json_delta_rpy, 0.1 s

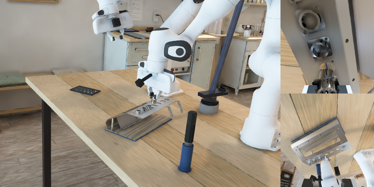R 432 -265 351, -15 42 -90, -98 7 19, 34. L 416 59 158, 0 0 -100, 15 -99 0, 24. Camera 1229 1119 595, -54 -78 -31, -83 55 8

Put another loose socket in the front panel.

{"left": {"position": {"x": 0.0, "y": 0.2, "z": -0.7}, "rotation": {"roll": -0.1, "pitch": 0.5, "yaw": 0.0}, "grip": 0.00}}
